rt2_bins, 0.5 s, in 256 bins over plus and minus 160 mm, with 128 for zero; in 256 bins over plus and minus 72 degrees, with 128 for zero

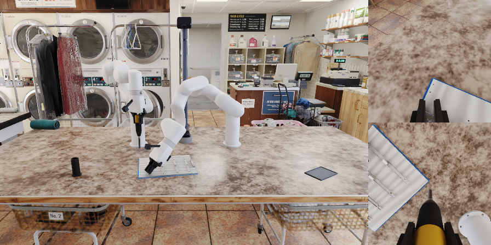R 295 -279 247, 0 2 -100, -57 -82 -1, 35. L 525 -186 44, 39 -59 -71, -83 -55 0, 10. Camera 1715 -6 627, -96 0 -27, 0 100 0

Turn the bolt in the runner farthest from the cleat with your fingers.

0 128 128 128 128 128 128 255 128 128 126 128 128 128 255
